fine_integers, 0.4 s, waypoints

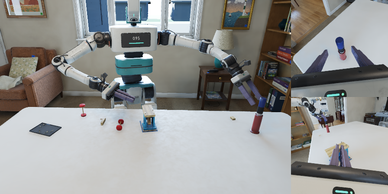R 478 -98 164, 56 79 -25, 74 -61 -26, 6. L 700 552 187, 62 35 -71, 48 -88 -1, 89. Base. Camera 1511 -280 642, -89 22 -40, 24 97 0
47777,-9770,16421,-19300,-6765,-12958,617,70031,55184,18719,-26457,-6685,-10921,8937,0,0,0

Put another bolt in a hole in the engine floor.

48253,-5846,15785,-17878,-9295,-15432,47,70038,55181,18725,-26450,-6690,-10926,8937,12,-12,-4
